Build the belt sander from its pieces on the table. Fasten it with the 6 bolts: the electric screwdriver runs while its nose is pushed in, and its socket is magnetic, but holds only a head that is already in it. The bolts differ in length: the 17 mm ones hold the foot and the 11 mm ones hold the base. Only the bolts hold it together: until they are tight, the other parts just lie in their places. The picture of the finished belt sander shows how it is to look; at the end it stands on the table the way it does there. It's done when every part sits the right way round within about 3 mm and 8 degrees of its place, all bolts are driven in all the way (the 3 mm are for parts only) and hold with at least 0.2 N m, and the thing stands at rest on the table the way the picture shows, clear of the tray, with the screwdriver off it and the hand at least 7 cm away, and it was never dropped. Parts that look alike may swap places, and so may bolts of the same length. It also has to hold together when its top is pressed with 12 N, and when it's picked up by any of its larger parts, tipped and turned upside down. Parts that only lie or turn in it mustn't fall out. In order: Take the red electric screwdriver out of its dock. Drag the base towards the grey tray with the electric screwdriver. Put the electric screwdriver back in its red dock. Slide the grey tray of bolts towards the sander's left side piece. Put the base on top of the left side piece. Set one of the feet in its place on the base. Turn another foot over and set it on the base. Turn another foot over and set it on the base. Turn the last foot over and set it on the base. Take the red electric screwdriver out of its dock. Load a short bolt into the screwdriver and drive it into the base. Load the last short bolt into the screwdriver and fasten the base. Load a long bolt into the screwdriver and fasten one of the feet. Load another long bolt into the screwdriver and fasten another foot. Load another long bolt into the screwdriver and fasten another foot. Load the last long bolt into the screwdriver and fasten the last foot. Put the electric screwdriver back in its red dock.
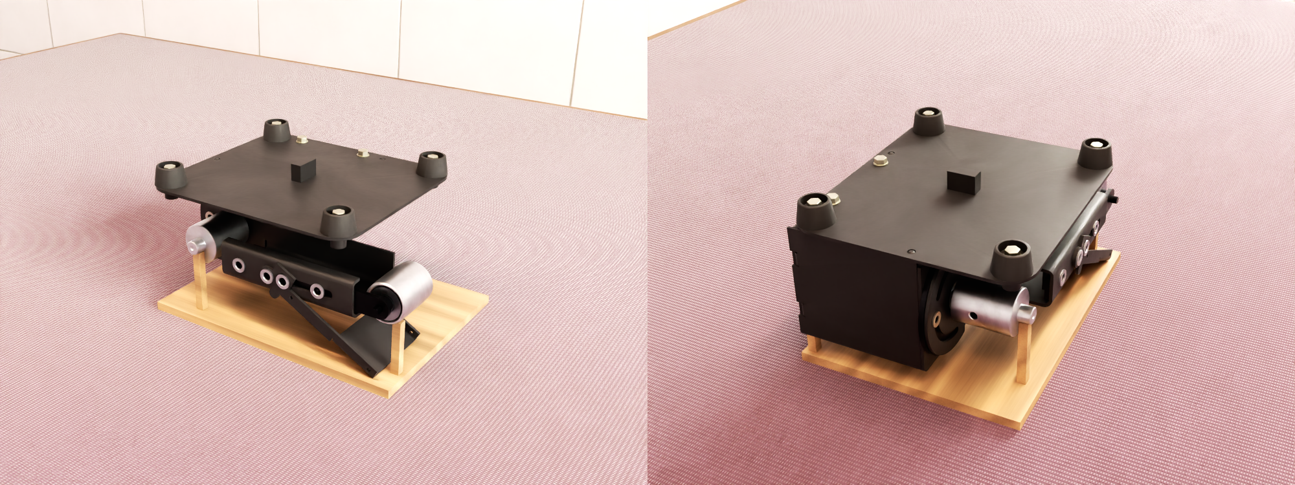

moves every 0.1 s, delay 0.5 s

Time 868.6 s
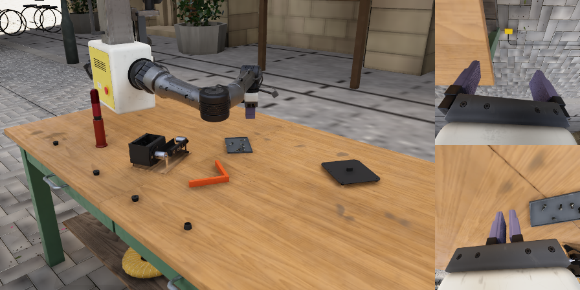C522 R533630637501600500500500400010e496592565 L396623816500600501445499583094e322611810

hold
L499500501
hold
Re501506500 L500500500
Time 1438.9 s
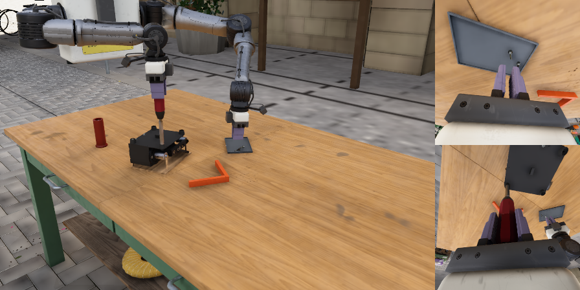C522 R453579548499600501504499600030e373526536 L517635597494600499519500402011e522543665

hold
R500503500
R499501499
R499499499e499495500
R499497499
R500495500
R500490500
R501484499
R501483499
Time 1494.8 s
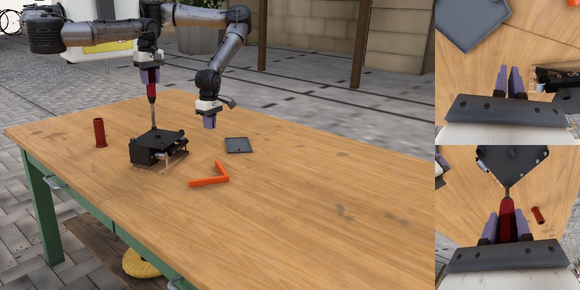C522 R439579591499600501420499439030e378530538 L491625599500600499433500425007e522534660

R500506500
hold
hold
hold
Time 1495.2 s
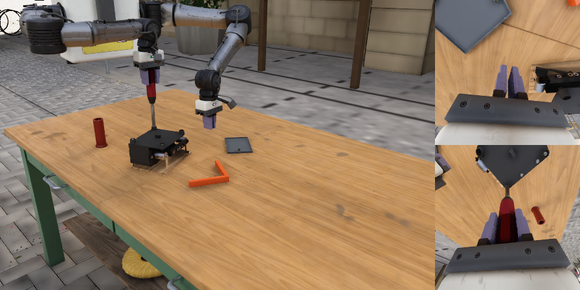C522 R439579591499600501420499439030e378530538 L491625599500600499433500425007e522534660

hold
hold
hold
hold
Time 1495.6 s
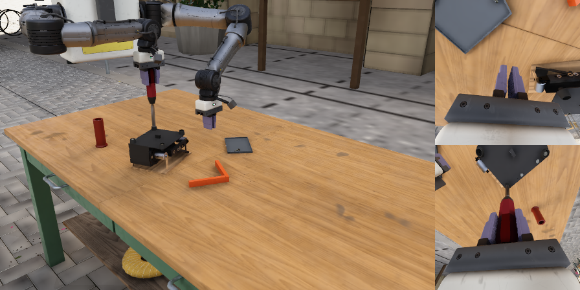C522 R439579591499600501420499439030e378530538 L491625599500600499433500425007e522534660

hold
hold
hold
hold
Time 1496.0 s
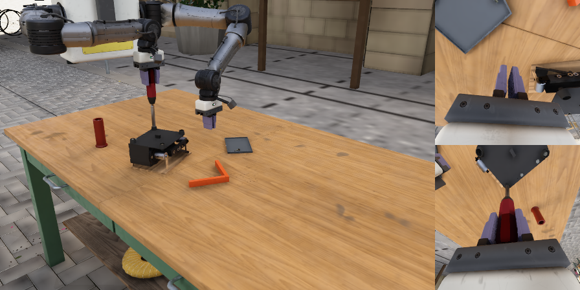C522 R439579591499600501420499439030e378530538 L491625599500600499433500425007e522534660

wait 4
R500503500
R500502500
R500499500
R500497500
R500495500
R500492500
R501486500
R501483500
R500486500
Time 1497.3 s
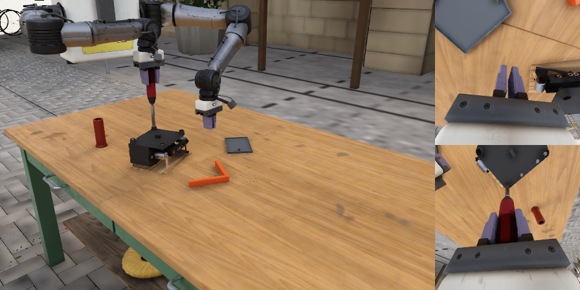C522 R439578591499600501420499439030e378529538 L491625599500600499433500425007e522534660

R500490500
hold
hold
hold
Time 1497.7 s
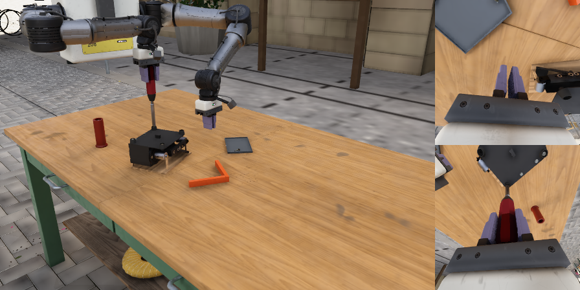C522 R439575591499600501420500440030e378527538 L491625599500600499433500425007e522533660

R500499500
hold
hold
hold
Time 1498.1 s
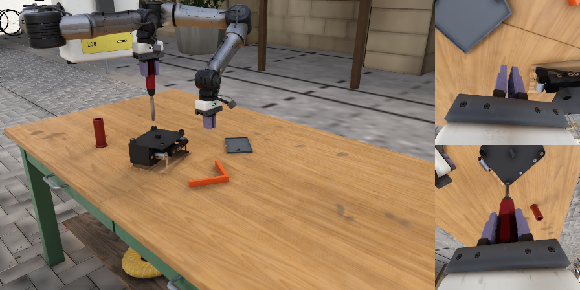C522 R439572591499600501420500440030e378526538 L491625599500600499433500425007e522533660

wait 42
L501500499500499500507
L506501497500494501500
L512503495499487502500
L520505492499477504500
L524506491499469505500
L525505490499464506500
L524505490499462506500e501507505
L523505490500461507500
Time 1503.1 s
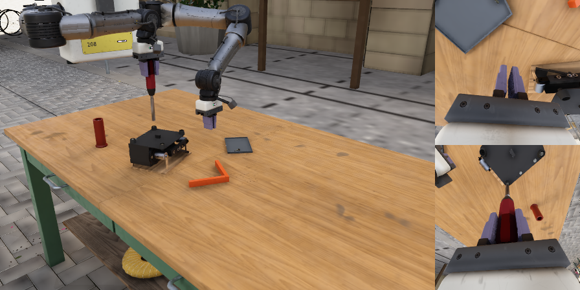C522 R439572591499600501420500440030e378526538 L492625599500600499438499422007e522534661

L523506491500462507500
L523508492501463508500
L522511492502465508500e498510498
L517513493502473506500
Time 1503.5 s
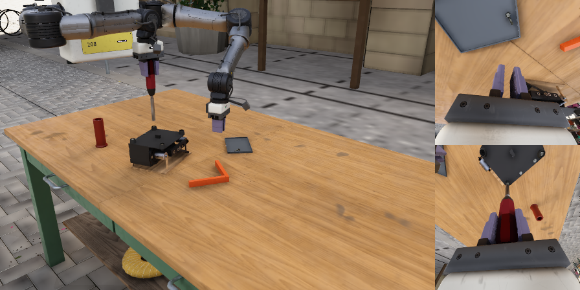C522 R439572591499600501420500440030e378526538 L502627595493600496478495403014e522538663

L511512495501482504500
L505508498500491502500
hold
hold
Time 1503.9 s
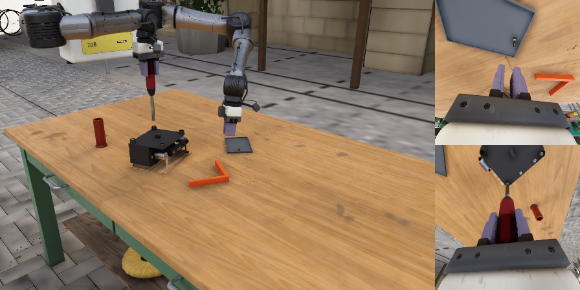C522 R439572591499600501420500440030e378526538 L511630591485599491532496405014e522542664

hold
hold
hold
hold
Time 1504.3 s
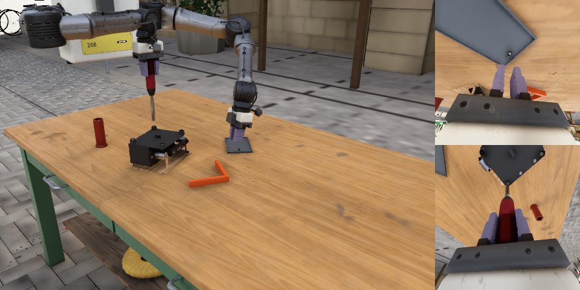C522 R439572591499600501420500440030e378526538 L515634590482598489553500415014e521545663

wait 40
L500502500
L500507500
L500512500
L500517500
L500517499
L500515499
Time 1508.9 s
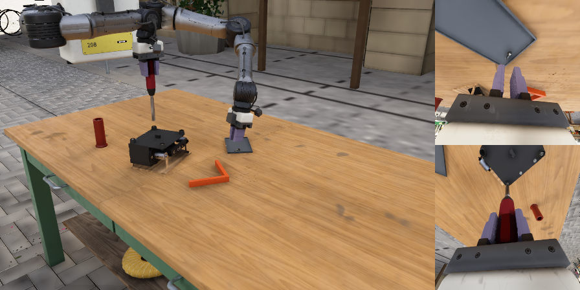C522 R439572591499600501420500440030e378526538 L515634590483598489553500415014e521545663

L501509499
L501505501
L501503501
hold
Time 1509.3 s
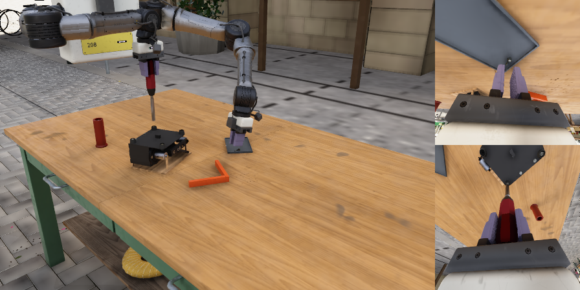C522 R439572591499600501420500440030e378526538 L515641590483598489553500415014e520549662

L500502500
hold
hold
hold
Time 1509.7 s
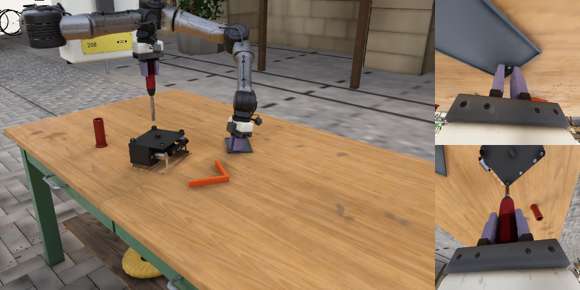C522 R439572591499600501420500440030e378526538 L515643590483598489553500415014e519551661

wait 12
L500500500500500500485
hold
hold
hold
hold
hold
hold
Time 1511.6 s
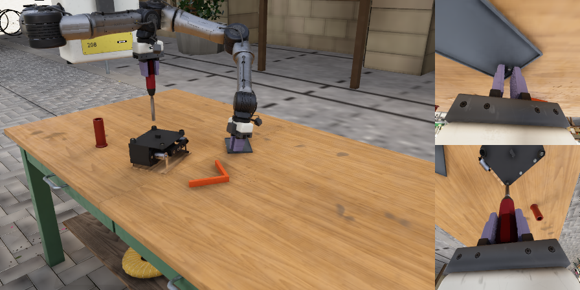C522 R439572591499600501420500440030e378526538 L515644590483598489553500415015e519551661

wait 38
L500498500
L500496501
L501495503
L502496506
L503498510
L503500512e503495508
